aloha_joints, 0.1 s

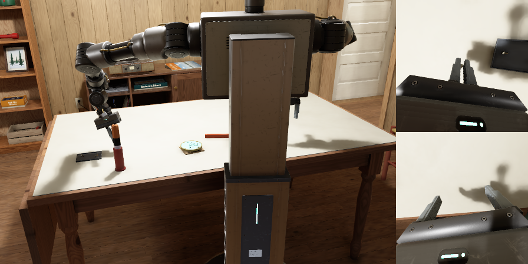R joints 84 31 -115 113 -65 -15 -32, 427 -219 882, 0 0 -100, 37 -93 0, 103. L joints 58 73 -94 71 -61 18 92, 342 593 825, -11 -28 -95, -7 96 -28, 8. Torso joints 830. Base. Camera -1201 170 1509, 92 2 -39, 1 -100 -3
[1.009, 1.270, -1.648, 1.246, -1.058, 0.318, 1.597, 0.08, 1.465, 0.537, -2.008, 1.969, -1.142, -0.267, -0.553, 0.93, 0.830, 0.000, 0.000, 0.000]

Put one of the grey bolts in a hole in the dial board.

[0.985, 1.182, -1.600, 1.198, -1.143, 0.443, 1.773, 0.05, 1.466, 0.537, -2.008, 1.968, -1.142, -0.267, -0.554, 0.93, 0.830, 0.000, 0.000, 0.000]
